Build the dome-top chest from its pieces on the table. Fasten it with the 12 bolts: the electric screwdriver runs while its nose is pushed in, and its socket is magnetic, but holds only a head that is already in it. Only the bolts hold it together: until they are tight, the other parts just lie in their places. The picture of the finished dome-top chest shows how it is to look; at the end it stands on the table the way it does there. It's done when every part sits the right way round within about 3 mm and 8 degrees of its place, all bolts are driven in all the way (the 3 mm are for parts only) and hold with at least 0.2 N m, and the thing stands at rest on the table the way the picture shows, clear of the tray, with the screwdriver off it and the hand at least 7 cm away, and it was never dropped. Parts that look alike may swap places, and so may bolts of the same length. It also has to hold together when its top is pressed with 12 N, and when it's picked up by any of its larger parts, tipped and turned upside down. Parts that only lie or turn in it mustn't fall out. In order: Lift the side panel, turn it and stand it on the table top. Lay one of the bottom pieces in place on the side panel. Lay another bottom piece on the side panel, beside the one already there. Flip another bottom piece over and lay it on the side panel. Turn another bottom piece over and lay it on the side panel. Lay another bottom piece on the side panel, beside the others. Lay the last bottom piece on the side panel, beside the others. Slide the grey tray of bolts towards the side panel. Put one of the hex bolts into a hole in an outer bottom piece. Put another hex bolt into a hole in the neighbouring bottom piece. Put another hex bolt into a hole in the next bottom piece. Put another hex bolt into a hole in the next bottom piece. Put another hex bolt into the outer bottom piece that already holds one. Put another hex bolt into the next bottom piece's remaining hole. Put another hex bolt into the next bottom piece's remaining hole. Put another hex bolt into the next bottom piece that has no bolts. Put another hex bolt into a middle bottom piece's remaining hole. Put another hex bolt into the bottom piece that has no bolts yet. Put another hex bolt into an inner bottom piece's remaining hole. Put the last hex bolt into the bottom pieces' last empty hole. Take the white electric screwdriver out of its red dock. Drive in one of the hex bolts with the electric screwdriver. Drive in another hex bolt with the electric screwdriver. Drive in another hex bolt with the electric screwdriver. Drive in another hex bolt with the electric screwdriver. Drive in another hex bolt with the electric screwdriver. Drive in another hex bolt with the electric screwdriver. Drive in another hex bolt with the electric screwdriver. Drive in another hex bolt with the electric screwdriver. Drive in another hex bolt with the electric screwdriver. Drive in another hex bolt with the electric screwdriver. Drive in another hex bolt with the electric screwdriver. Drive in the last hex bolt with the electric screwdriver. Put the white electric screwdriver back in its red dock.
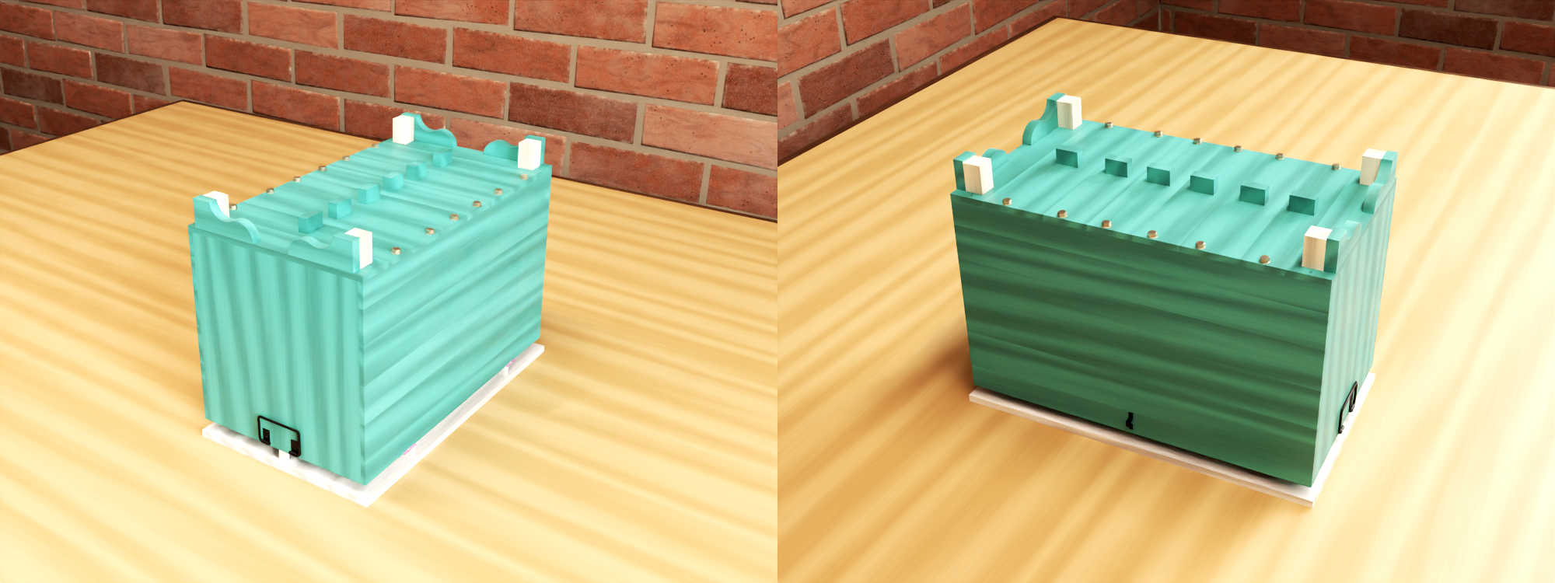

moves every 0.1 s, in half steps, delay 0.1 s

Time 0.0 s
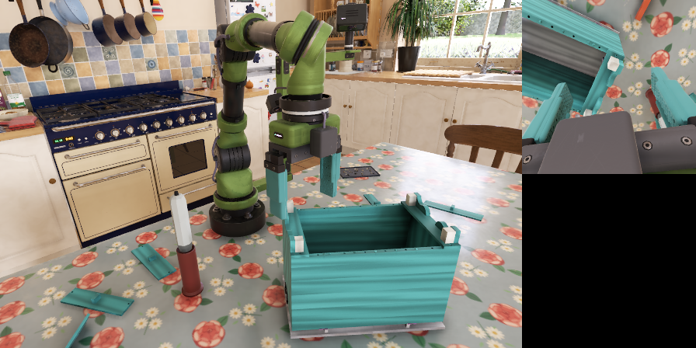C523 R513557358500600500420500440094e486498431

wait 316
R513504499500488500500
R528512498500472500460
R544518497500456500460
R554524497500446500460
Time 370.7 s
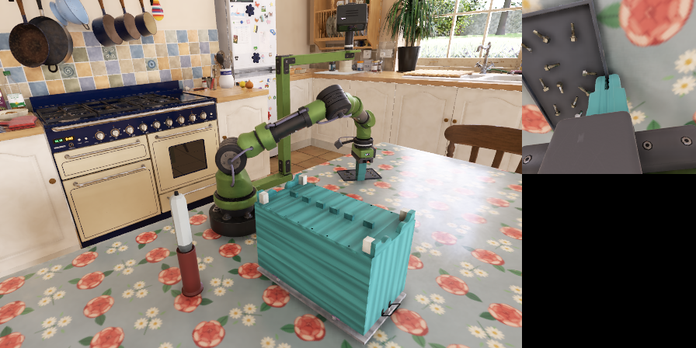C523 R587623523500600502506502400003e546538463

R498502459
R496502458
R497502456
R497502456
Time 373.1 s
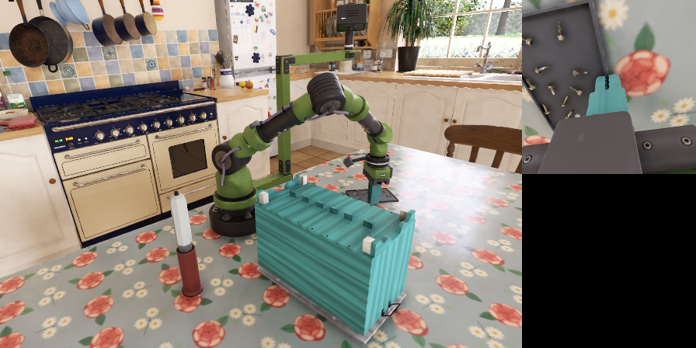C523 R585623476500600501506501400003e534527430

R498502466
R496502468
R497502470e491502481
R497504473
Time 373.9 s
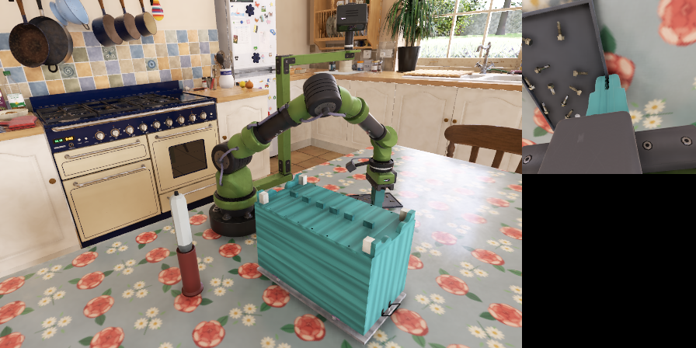C523 R584623468500600501506501400003e531527425

hold
hold
hold
hold
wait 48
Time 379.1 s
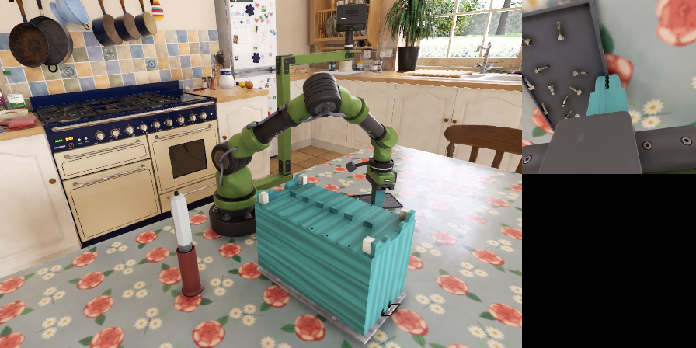C523 R584623468500600501506501400003e531527425

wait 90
R500504493498502499514
R500504493498502499506
hold
hold
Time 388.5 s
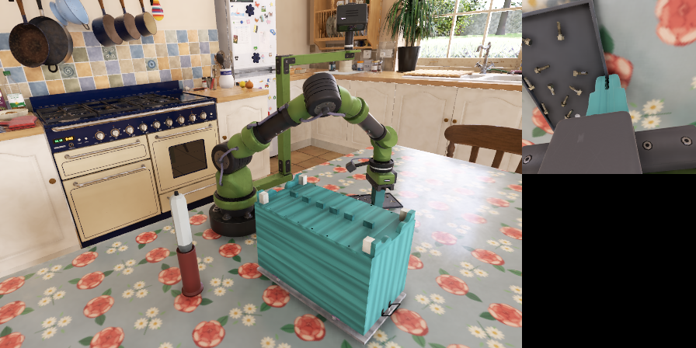C523 R584623467500600501506501400003e531527425

R499504494
hold
hold
R500504497499500502500
hold
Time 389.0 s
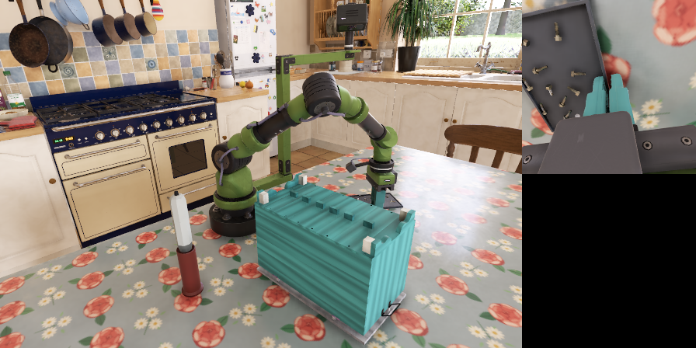C523 R584623467501600501505500400008e531526425

hold
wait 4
R498488499
R498468499500498497505
R504448505507486488500
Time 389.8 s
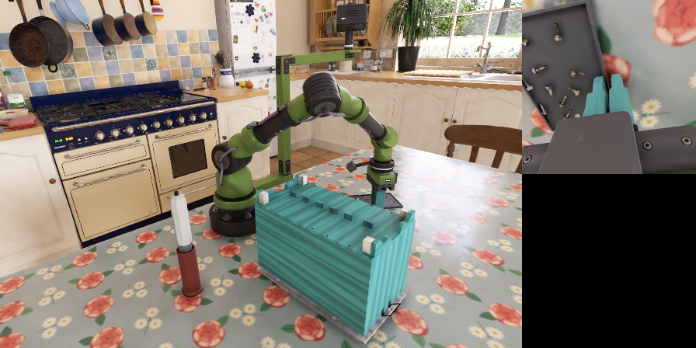C523 R584623467500600500506500400008e531526425

R505438514512468477500
R506444519516456467500
R507458525518452461497e447490451
R504472528521452458500
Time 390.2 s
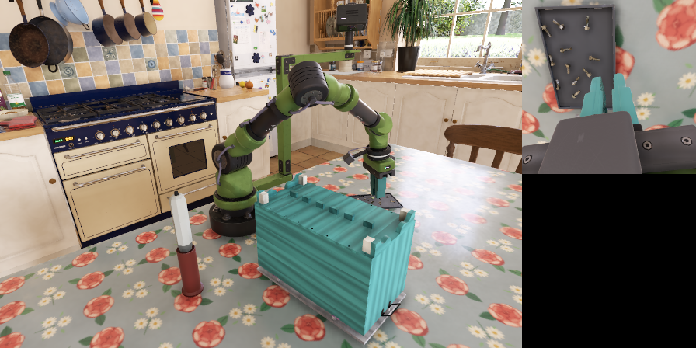C523 R585611469514599510526506404013e521520421

R502480531519450457507
R500494530519452457500
R500508527521454458500
R500522520516462467500
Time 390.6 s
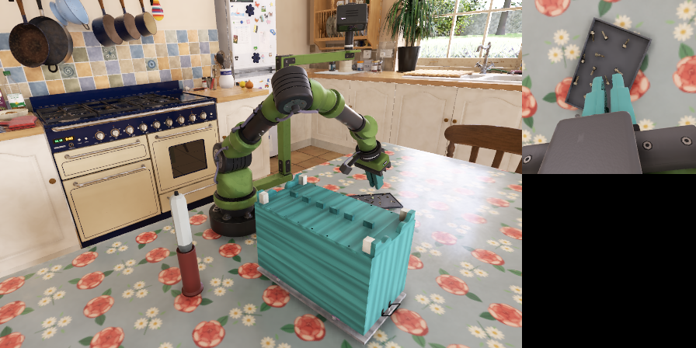C523 R585607475536587532560505420010e513522409

R499534512511474478500
R498530506507486490500
hold
R501502498500500500500
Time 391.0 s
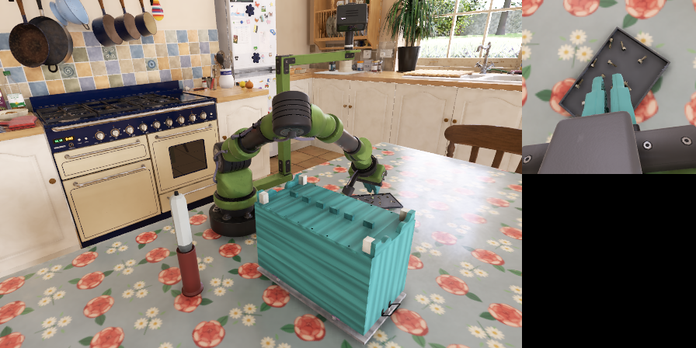C523 R585612478542577549576500435010e512532401

hold
R500500500
Re500504497
hold
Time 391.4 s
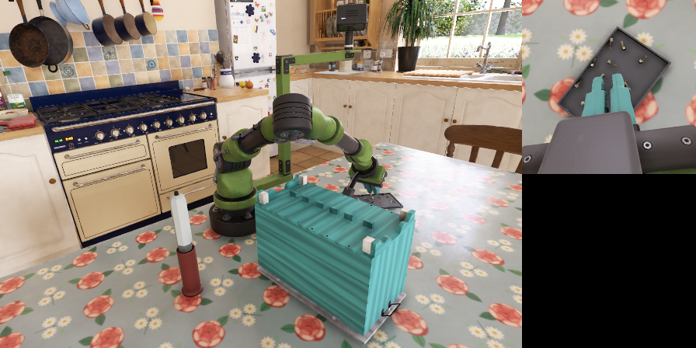C523 R585613478542577549576500435010e512532401

hold
hold
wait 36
R500510500
R498524499
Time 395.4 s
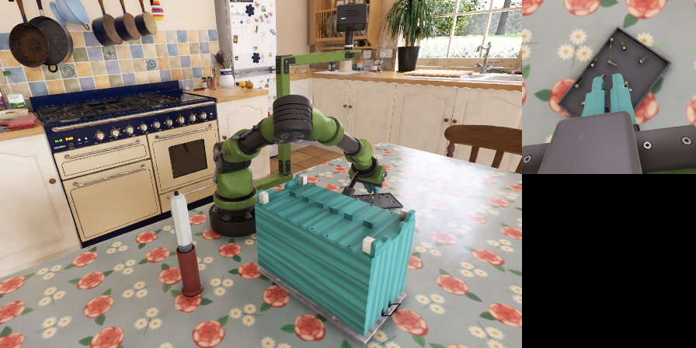C523 R585613478542577549576500435010e513533400

R498530499500498500500
R498528499
R500520500
R500514500
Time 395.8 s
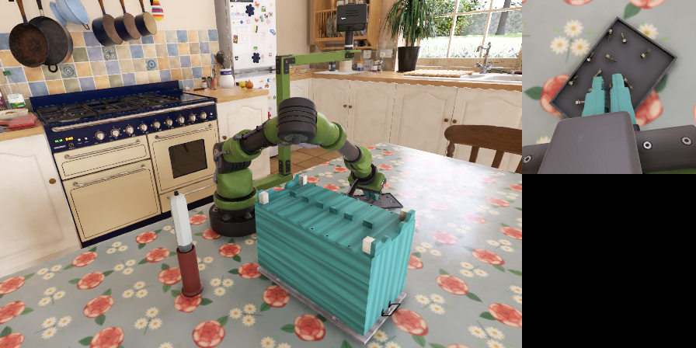C523 R585619478541577549577500436010e515534401

R500510500
R500506500
R500504500
hold
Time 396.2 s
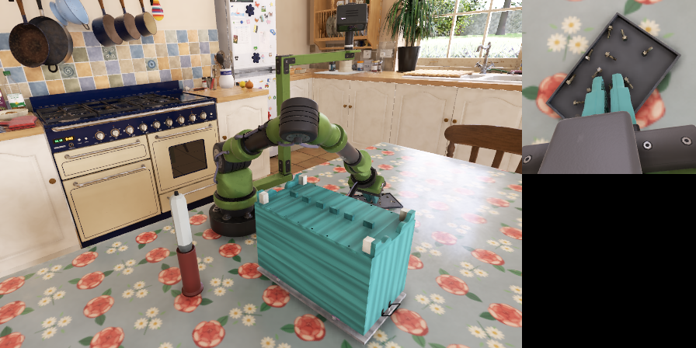C523 R585621478541577549577500436010e516535402

hold
R500500500500500500490
hold
hold
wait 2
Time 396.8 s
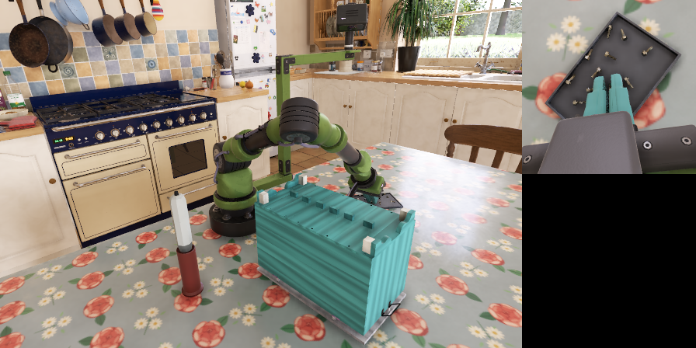C523 R585621478541577549577500436006e516535402

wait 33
R500498500
R500482500
R504462498
R503442490496502502500
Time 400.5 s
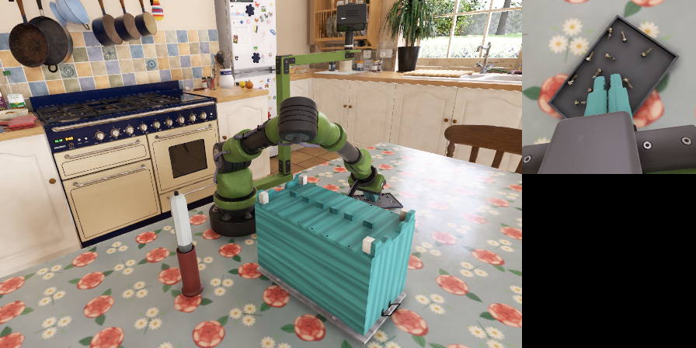C523 R585618478541577549577500436006e515534401

R503426480489502505500
R502430457479502512500e469466505
R503440438471504519500
R501452424465506524500
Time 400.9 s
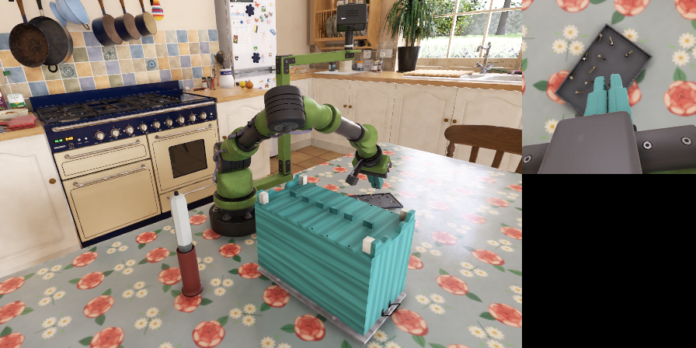C523 R586602469536586537575496434006e508526402

R497460416461506526500
R495464412460506528500
R493466408460506528500e505462544
R490464406463506527500
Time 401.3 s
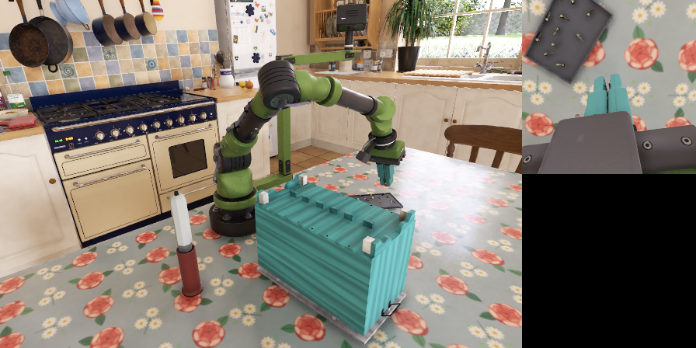C523 R585595454522597513574492433006e507518409

R488462405464508528500
R486460403467508528500
R485458402467506528500
R479456403467506528500
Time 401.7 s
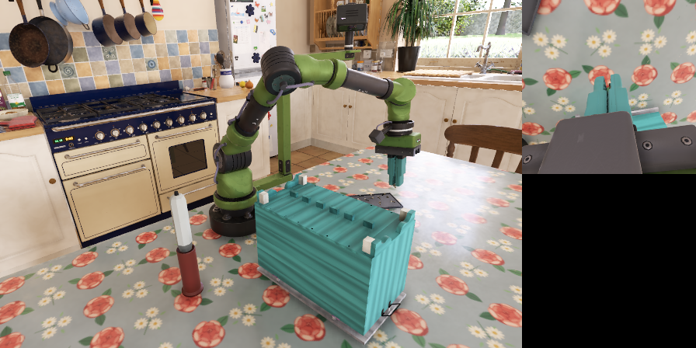C523 R582587434502599488572490431006e508512417

R476454403470506528500
R474452404473506527500
R471452404474506528500
R464456407477506528500e515502511
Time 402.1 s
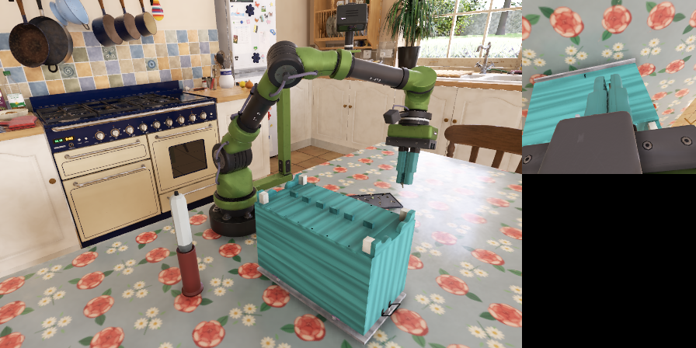C523 R577577413482593468571490431006e511510424

R460462409477508528500
R454482417482508529500
R453504429487506528500
R459522448493504522500
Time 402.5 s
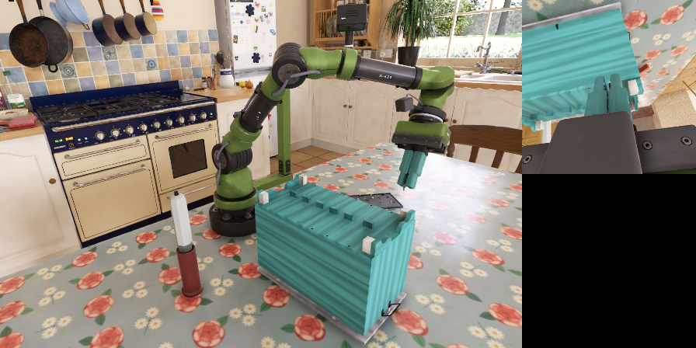C523 R569571395462582457569495428006e514510426

R471528472497504515500
R485520487
hold
R498500499500500500500
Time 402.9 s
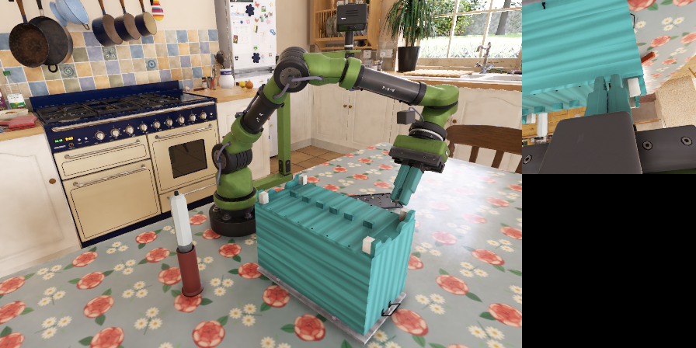C523 R563575389454577456568499427006e515512424

hold
R500500500
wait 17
R497500498
R490502490
R483506485
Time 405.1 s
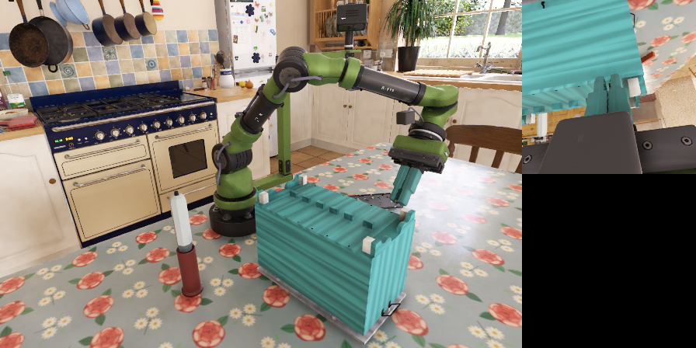C523 R563575389454577456568499427006e515512424

R487508491
R494508495
hold
R498504499
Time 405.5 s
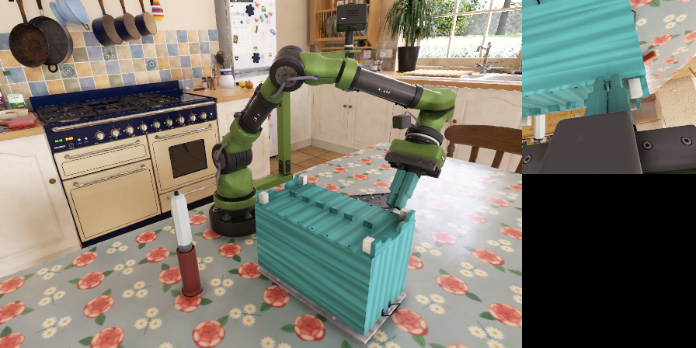C523 R561577387454577456568499427006e513512423

R500504500
hold
hold
R498500499
hold
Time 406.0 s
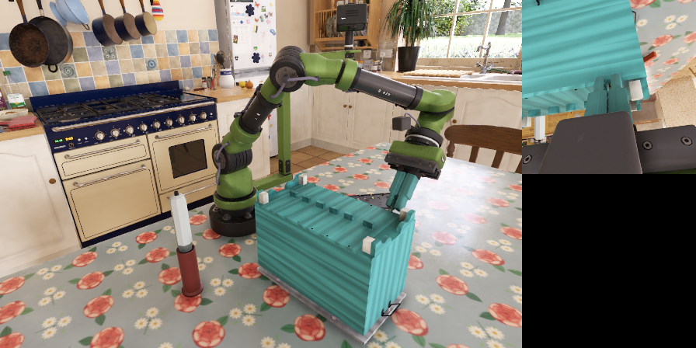C523 R561577387454577456568499427006e513512423

R500500497
Re501506491
R501502498
R503502500
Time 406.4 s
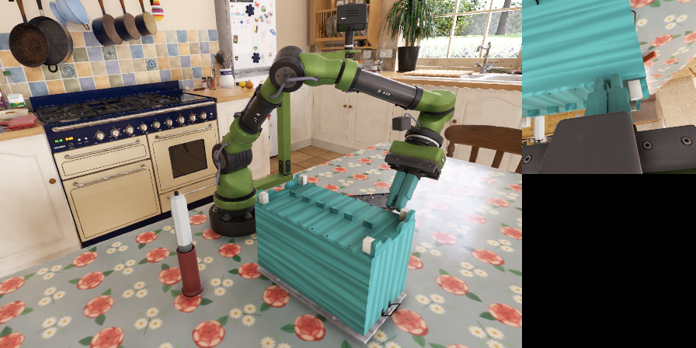C523 R561577386454577456568499427006e513512422

R502502501
R500502503
R498502503
R497500500
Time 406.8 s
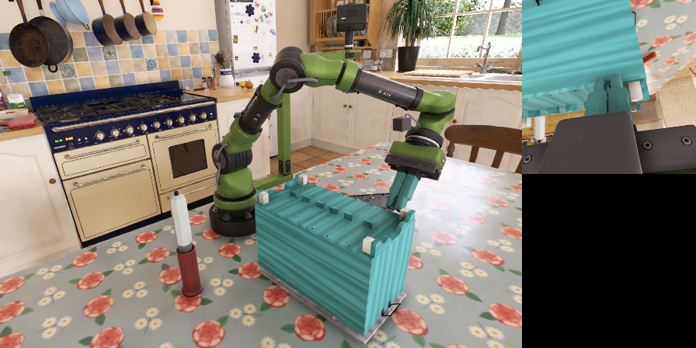C523 R561578387454577456568499427006e514512422

R497500498
R500502497
hold
R501502498
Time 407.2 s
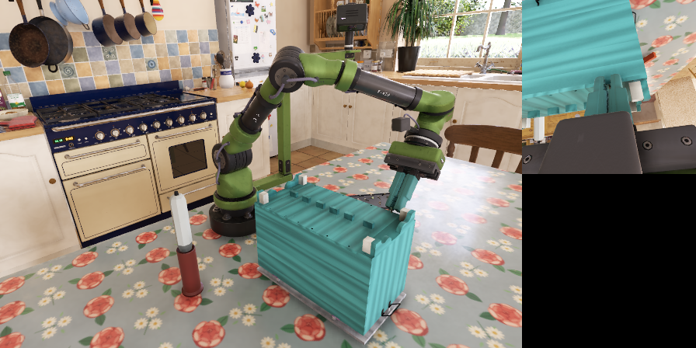C523 R561578386454577456568499427006e513512422

R503500500
R500502500
R500504500
hold
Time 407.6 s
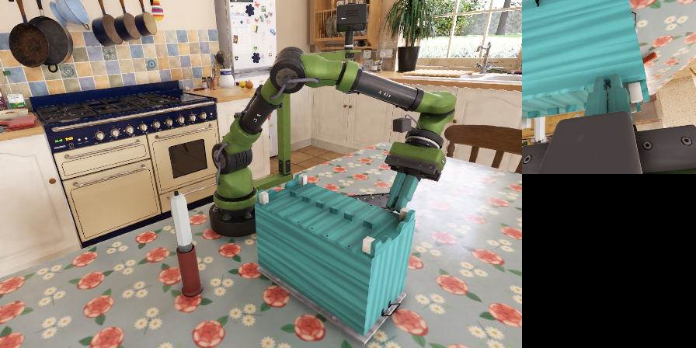C523 R561578386453577456568499426006e514512422

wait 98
R500500500500500500515
R500500500500500500504
hold
hold
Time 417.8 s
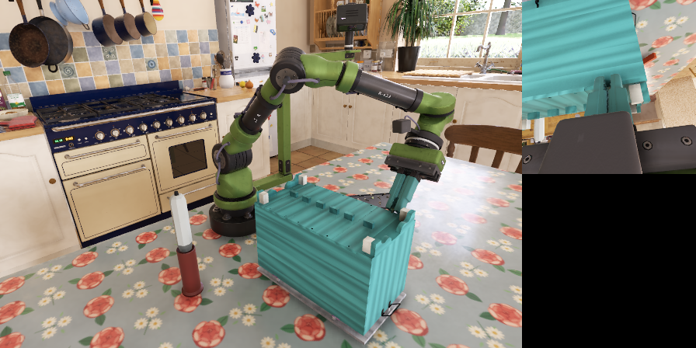C523 R561579386454577456568499427012e514512422

hold
hold
hold
hold
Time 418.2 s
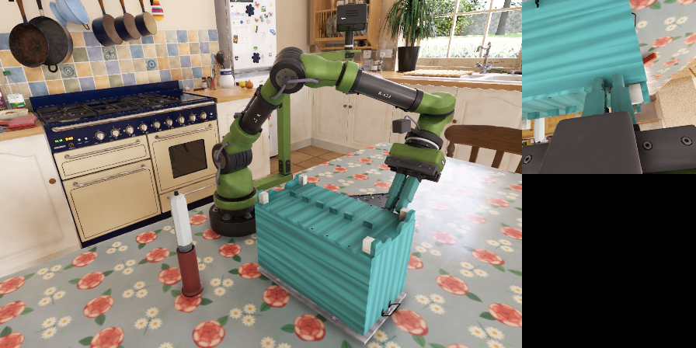C523 R561579386454577456568499427010e514512422

hold
hold
hold
hold
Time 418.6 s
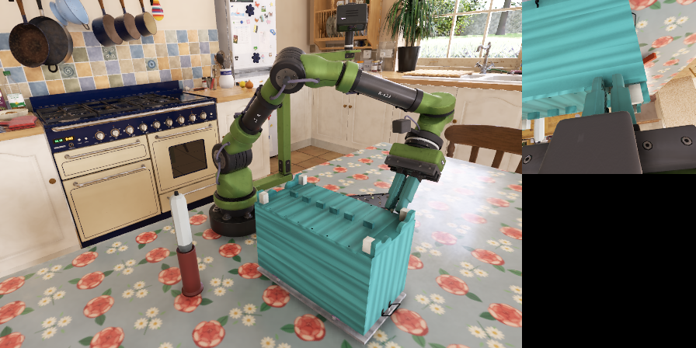C523 R561579386454577456568499427010e514512422

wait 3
R502494501
R506478505
R511458513503500502500
R510442527510496507500
R505438544517492510500
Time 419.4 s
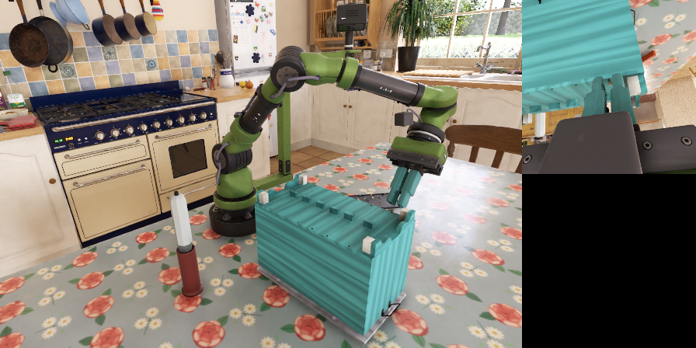C523 R562574388453577457568500427010e514512424

R497448558531486512500
R493462567541482515500
R488474573547480514500e496492512
R486484577552480511500
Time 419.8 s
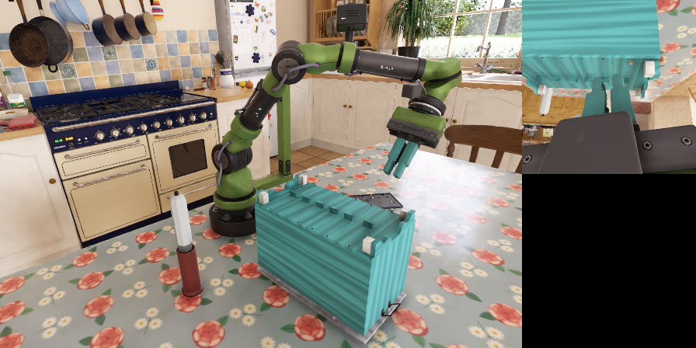C523 R562563399449580469574521436010e515509430

R485494578554478507500
R488500581555478506500
R491506583556478501500
R496514584556478499500
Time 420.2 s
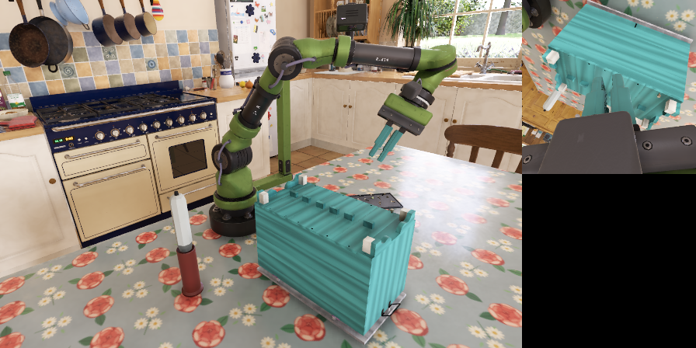C523 R559561416447585492580546462010e512507431

R500520582555478496500
R504526580554478495500
R509536579550478492500
R515544578547478490500
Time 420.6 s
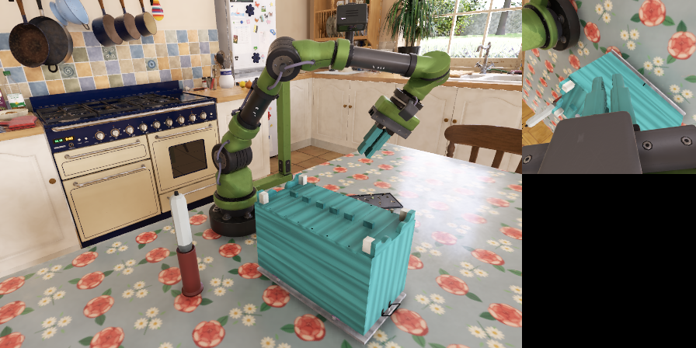C523 R558565433448583518584553497010e511507429

R520550577544480487500e515526469
R524556575539482484500
R527562572536482482500
R531566570531482481500
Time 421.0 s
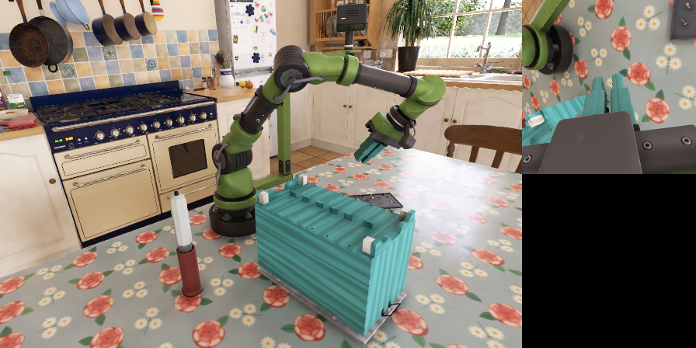C523 R562575450450579536586542527010e515513423

R533570566527484480500
R533572564525484479500
R532576561521486478500
R531580555518486479500
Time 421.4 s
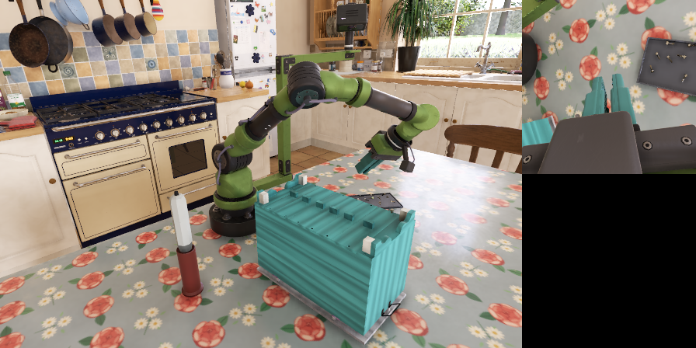C523 R568590465455576547586523545010e523521419

R527580547515486479500
R521576535511486481500
R511564518506490485500
R504546505504494488500
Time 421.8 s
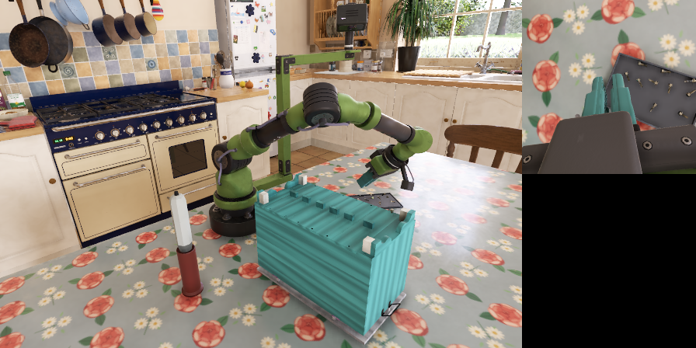C523 R573606475460576552582505556010e530532418

R501522498
R501506498
hold
hold
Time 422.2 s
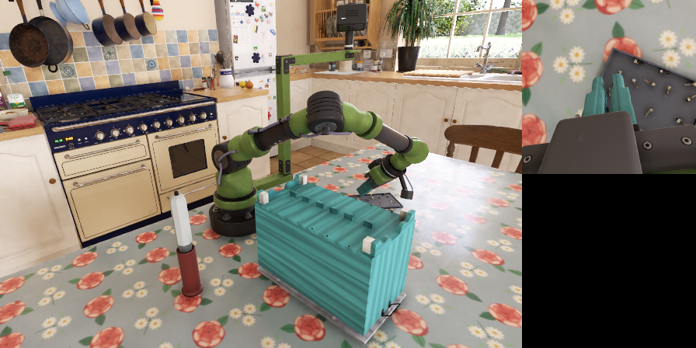C523 R574612476463577552581499559010e531535417

hold
hold
hold
R500500500500498500500
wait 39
R500502500
R497514500
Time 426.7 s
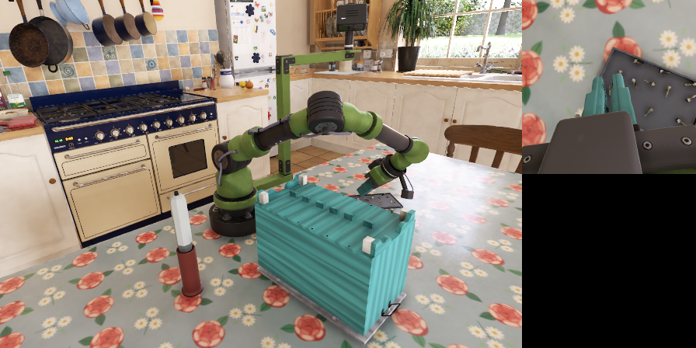C523 R574612476462577552581499559010e532535417

R494526498500502500500
R494532498
R496528499
R497520500
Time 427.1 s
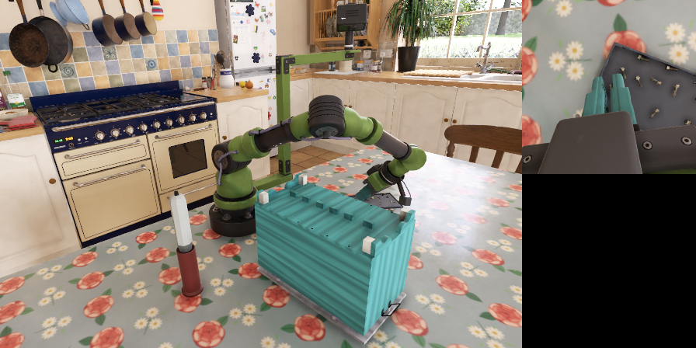C523 R573618476463577552581499559010e532537416

R500514500
R500510500
R500506500
R500504500
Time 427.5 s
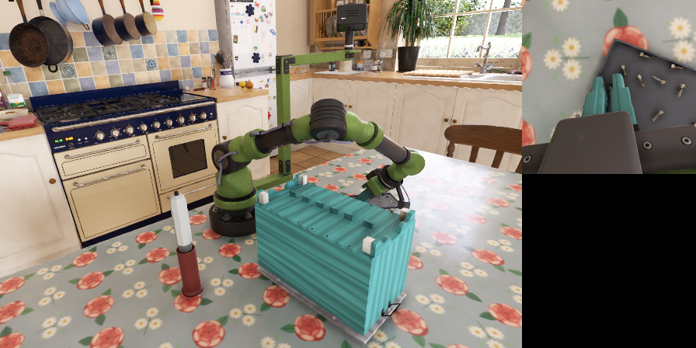C523 R573621476463577552581499559010e533539416

hold
R501502498500500500490
hold
R500500500
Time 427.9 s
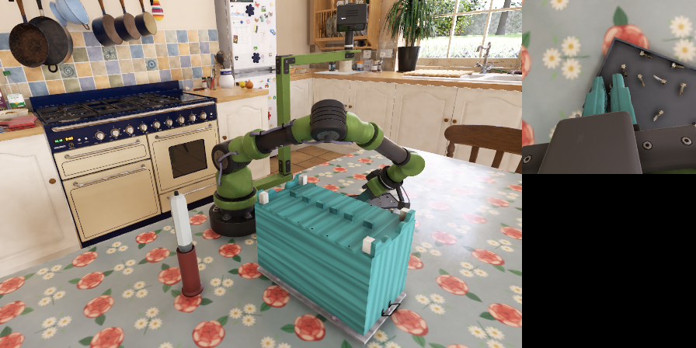C523 R573621476463577552581499559010e533539416

hold
hold
hold
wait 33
R500488500
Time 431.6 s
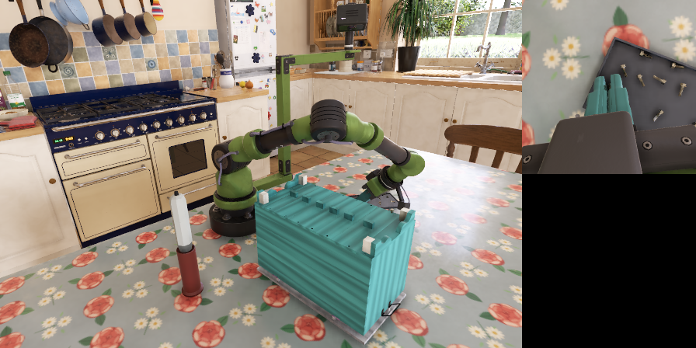C523 R573621476463577552581499559006e533539416

R500468500
R502446494497502500500
R501428486490506503500
R501420468479512505500
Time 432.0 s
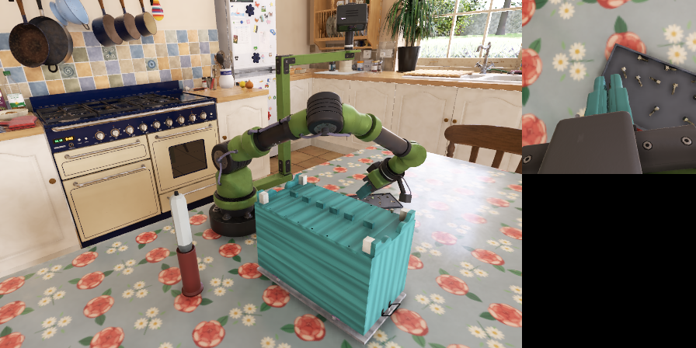C523 R573613475463578551582501557006e531535416

R499426450468520506500
R498436434462526507500
R499446427458530506500
R497452423455532507500
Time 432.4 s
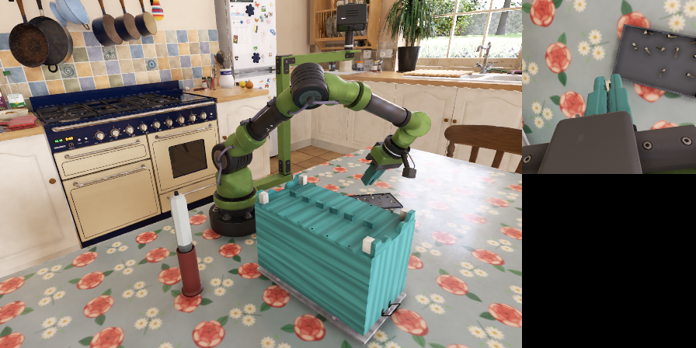C523 R573597463468587537590516542006e523521421

R495456422455532507500
R493458421455534507500
R492460420455534504500
R489460420455534504500
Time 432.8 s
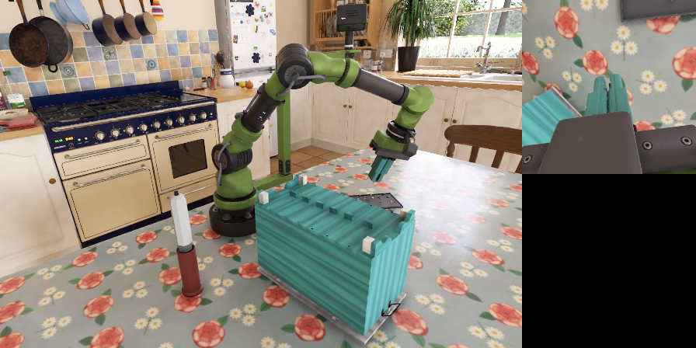C523 R572588446471594515595528510006e516511428

R487460419456534503500
R485460419456534503500
R483462418454534501500
R482462420454534501500
